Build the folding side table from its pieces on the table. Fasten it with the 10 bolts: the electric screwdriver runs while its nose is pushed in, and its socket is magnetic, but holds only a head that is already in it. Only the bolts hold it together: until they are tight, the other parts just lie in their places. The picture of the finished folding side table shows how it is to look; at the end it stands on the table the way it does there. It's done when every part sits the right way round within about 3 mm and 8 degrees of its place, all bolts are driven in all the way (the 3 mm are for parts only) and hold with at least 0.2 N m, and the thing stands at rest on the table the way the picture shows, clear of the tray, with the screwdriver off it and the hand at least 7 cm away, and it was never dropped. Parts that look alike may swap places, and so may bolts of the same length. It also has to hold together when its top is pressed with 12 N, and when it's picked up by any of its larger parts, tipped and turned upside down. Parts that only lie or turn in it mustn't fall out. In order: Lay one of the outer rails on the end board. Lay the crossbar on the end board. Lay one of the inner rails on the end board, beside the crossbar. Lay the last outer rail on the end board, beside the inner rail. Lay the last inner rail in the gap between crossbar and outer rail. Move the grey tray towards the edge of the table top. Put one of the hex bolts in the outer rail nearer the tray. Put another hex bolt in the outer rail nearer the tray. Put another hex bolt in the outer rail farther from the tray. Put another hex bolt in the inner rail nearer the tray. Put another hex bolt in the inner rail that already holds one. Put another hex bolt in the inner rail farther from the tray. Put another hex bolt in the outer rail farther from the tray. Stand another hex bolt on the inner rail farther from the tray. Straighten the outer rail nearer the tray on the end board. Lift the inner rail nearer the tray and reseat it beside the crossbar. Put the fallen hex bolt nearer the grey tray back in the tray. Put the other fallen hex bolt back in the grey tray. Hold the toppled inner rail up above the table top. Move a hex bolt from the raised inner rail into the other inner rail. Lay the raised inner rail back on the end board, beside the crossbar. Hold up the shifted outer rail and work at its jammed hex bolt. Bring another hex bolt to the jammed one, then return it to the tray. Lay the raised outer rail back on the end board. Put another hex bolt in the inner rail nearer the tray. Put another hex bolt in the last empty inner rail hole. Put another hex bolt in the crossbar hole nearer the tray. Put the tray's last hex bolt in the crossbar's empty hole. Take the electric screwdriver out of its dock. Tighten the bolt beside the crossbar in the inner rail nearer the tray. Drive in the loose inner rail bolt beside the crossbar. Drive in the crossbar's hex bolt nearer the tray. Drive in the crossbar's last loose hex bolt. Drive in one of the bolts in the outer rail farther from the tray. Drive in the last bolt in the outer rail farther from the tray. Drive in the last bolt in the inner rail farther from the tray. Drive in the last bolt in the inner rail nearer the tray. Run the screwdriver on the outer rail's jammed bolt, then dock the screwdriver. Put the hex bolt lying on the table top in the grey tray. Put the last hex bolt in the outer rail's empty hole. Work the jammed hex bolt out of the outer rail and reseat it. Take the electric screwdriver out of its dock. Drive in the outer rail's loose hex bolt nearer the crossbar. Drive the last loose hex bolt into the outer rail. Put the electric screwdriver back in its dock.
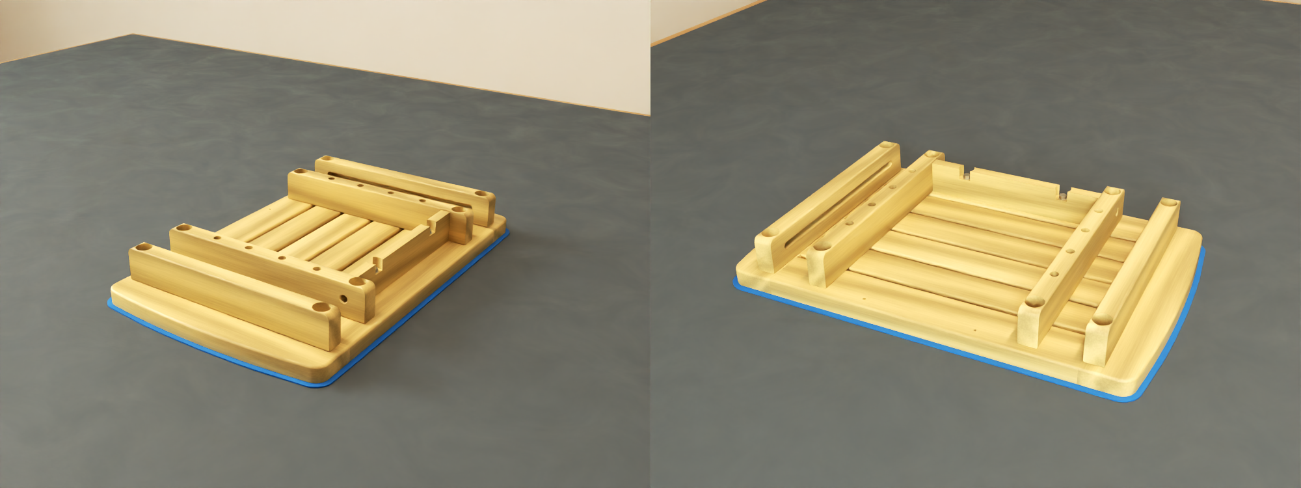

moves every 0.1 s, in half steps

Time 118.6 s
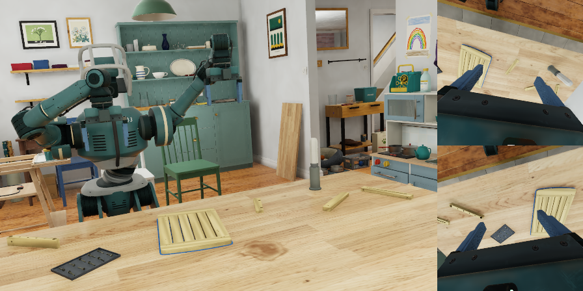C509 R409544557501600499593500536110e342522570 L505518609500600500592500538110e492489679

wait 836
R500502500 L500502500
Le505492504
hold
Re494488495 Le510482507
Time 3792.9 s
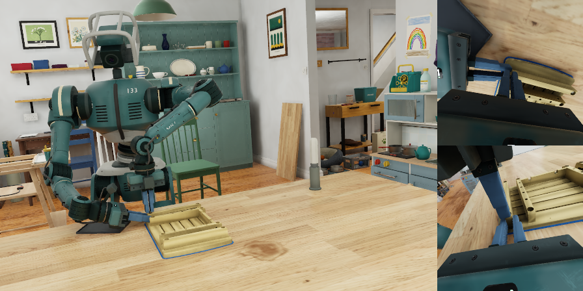C509 R437604555588533533534501406013e348572598 L437598556500600500591500542004e491508593

hold
hold
hold
hold
hold
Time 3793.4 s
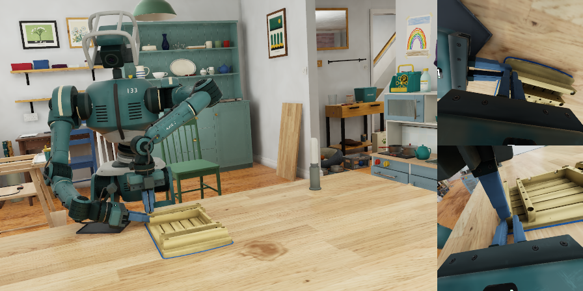C509 R437604555588533533534501406013e348572598 L437598556501600500591500542004e491508593

L501498498
hold
hold
hold
hold
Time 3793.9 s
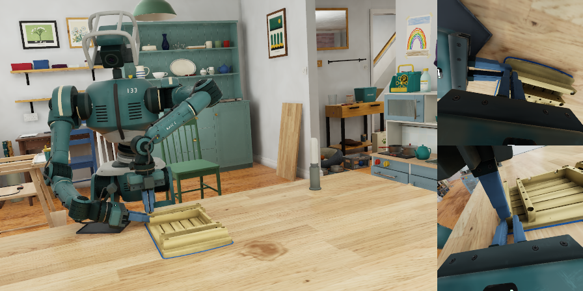C509 R437604555588534533534501406013e348572598 L437598556500600500591500542004e491508593

hold
hold
hold
hold
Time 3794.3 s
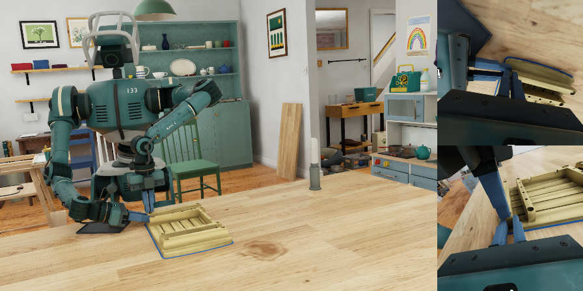C509 R437604555588533533534501406013e348572598 L437598556500600500591500542004e491508593

hold
hold
hold
hold
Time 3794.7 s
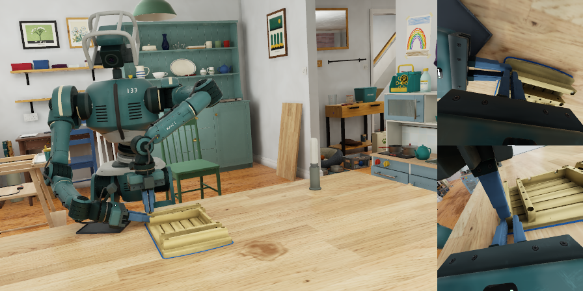C509 R437604555588534533534501406013e348572598 L437598556500600500591500542004e491508593

hold
hold
hold
hold
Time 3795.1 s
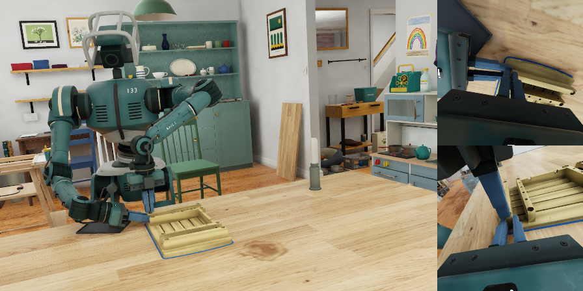C509 R437604555588534533534501406013e348572598 L437598556500600500591500542004e491508593

R497514500 L501498498
L501496498
Le498490499
Re501496498
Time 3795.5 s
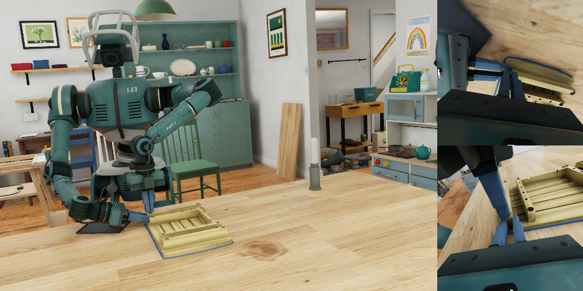C509 R437604555588534533534502406013e348571598 L437598556500600500591500542004e491507593

hold
hold
hold
hold
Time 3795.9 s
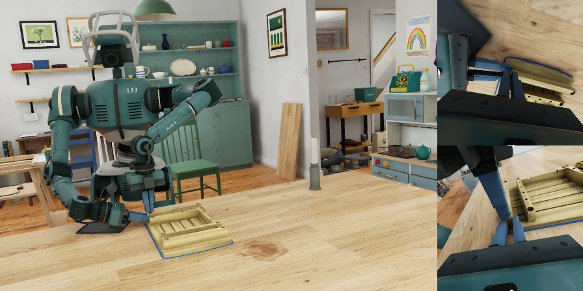C509 R437604555588533533534502406013e348572598 L437598556500600500591500542004e491508593

hold
hold
hold
hold
hold
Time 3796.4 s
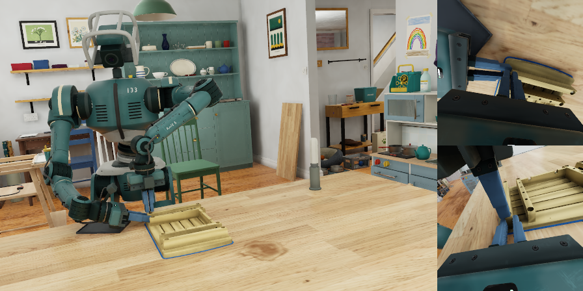C509 R437604555588534533534502406013e348572598 L437598556500600500591500542004e491508593

hold
hold
hold
hold
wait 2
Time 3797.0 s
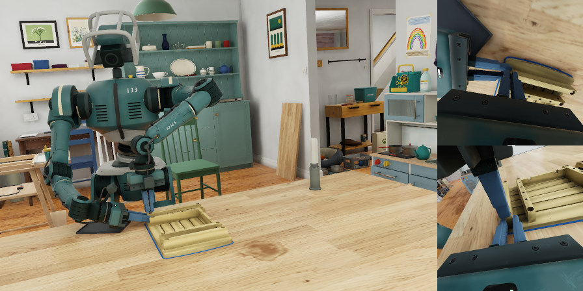C509 R437604555588534533534502406013e348572598 L437598556500600500591500542004e491507593

hold
hold
hold
hold
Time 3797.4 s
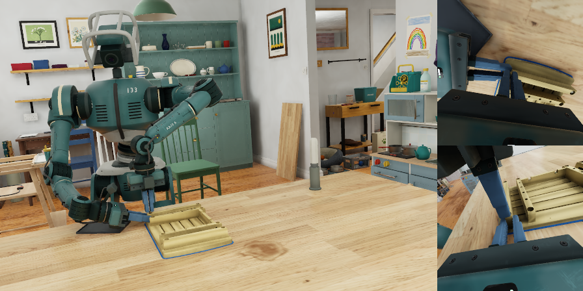C509 R437604555588534533534502406013e348572598 L437598556500600500591500542004e491507593

hold
hold
hold
hold
hold
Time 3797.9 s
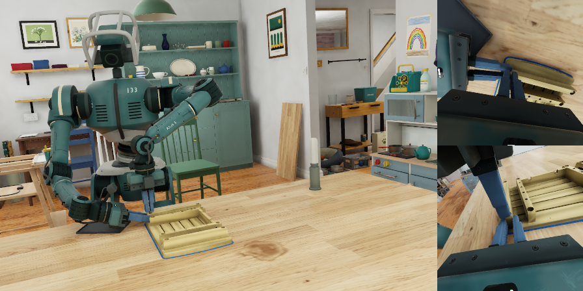C509 R437604555588534533534501406013e348572598 L437598556500600500591500542004e491507593

hold
L501498498
hold
L503500500500502500514
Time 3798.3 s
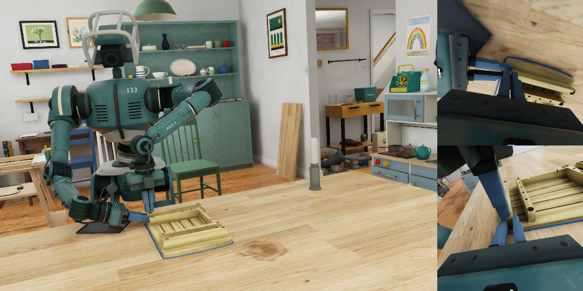C509 R437604555588534533534501406013e348572598 L437598556500600500591500542004e491507593

L503500500500502500506
hold
hold
L500500500
L500496500
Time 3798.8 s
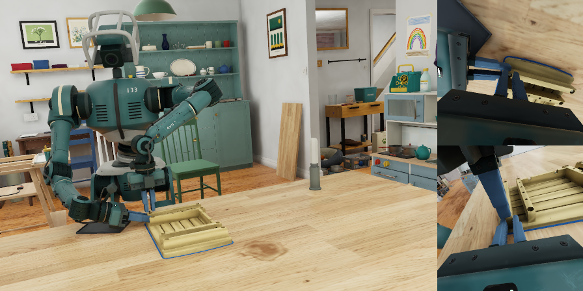C509 R437604555588534533534501406013e348572598 L437597556500600500591500541010e491507593

L498492499
L498488499
L500486500
L500486500e499486502
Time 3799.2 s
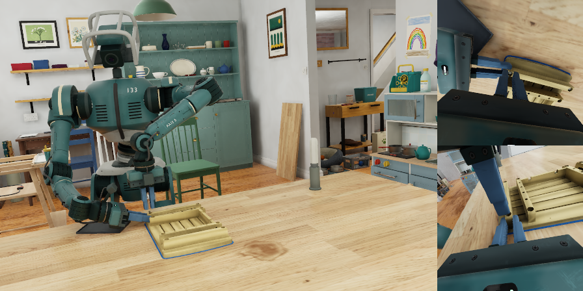C509 R437604555588534533534501406013e348572598 L437595556500600500591500541010e492506594

Re500500500 L500490500
L500494500
hold
hold
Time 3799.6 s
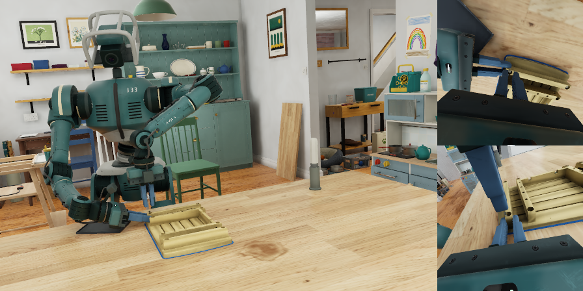C509 R437604555588534533534501406013e348571598 L437593556500600500591500541010e491504594

hold
hold
hold
hold
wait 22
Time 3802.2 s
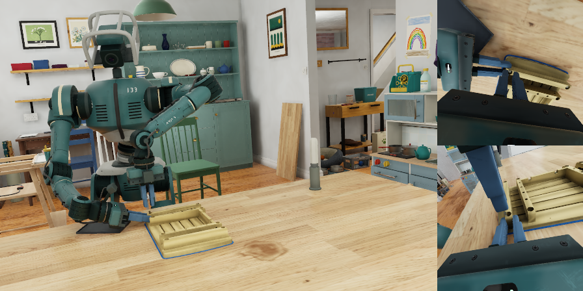C509 R437604555588534533534501406013e348571598 L437593556500600500591500541010e491504594

hold
hold
hold
hold
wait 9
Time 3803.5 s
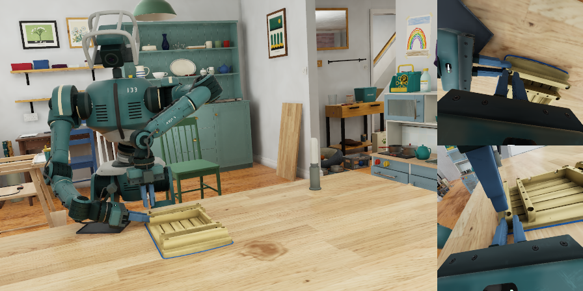C509 R437604555588534533534501406013e348571598 L437593556500600500591500541010e491504594

hold
hold
hold
hold
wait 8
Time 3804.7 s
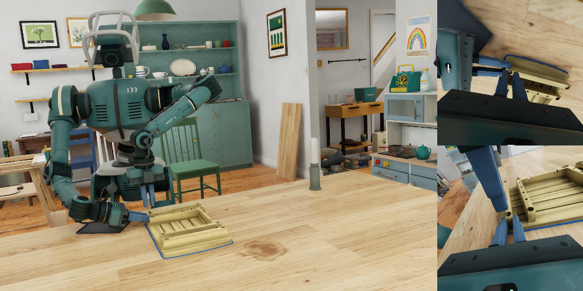C509 R437604555588534533534501406013e348571598 L437593556500600500591500541010e491504594

hold
hold
hold
hold
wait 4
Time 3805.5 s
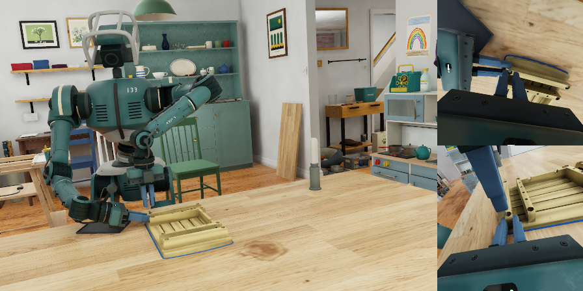C509 R437604555588534533534501406013e348571598 L437593556500600500591500541010e491504594

hold
hold
hold
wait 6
L500504500
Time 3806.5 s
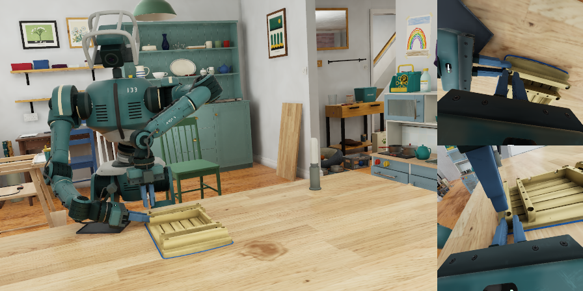C509 R437604555588534533534501406013e348571598 L437593556500600500591500541010e491504594

L498508499
L498510499
L501512498
L503512500
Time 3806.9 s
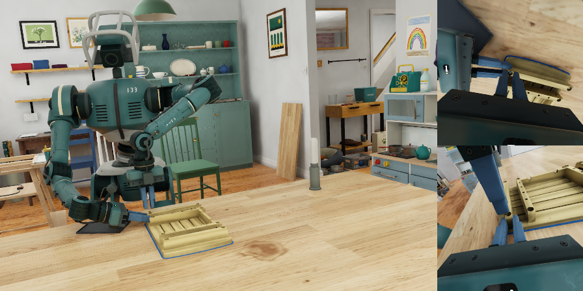C509 R437604555588534533534501406013e348571598 L437595556501600500591500541010e491505593

L500512500
L500514500
L501514498
L501510498
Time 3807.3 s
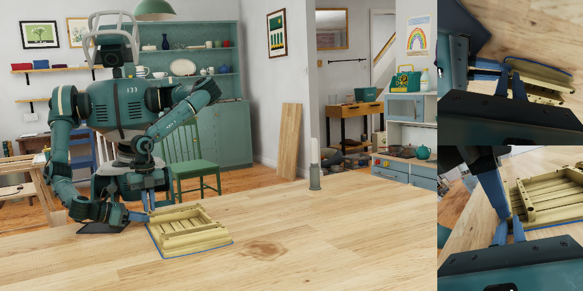C509 R437604555588534533534501406013e348571598 L437598556500600500591500541010e491507593

L500506500
L500506500
L500506500
hold
